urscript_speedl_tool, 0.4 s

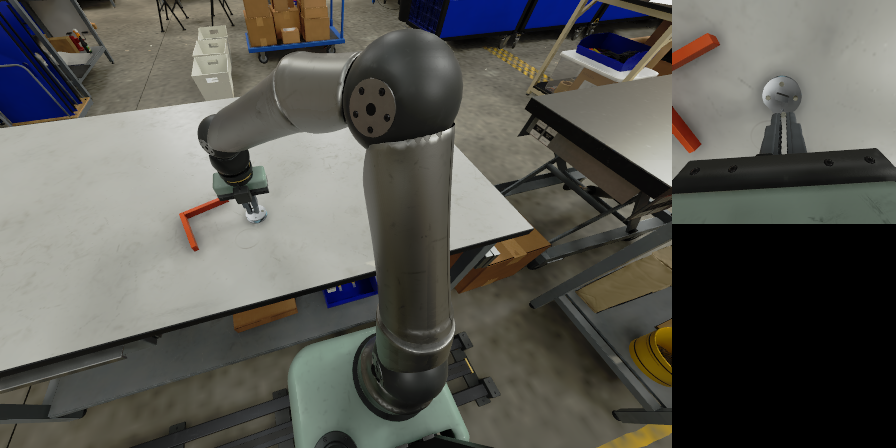R -217 491 422, -2 100 8, 97 0 25, 6. Base. Camera 550, 0 80 60, 100 0 0

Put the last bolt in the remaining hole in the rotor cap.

speedl(in_tool([-0.001, -0.004, 0.004, 0.01, 0.02, 0.03]), a=5)
rq_move(255)
set_base([0.000, 0.000, 0.000])
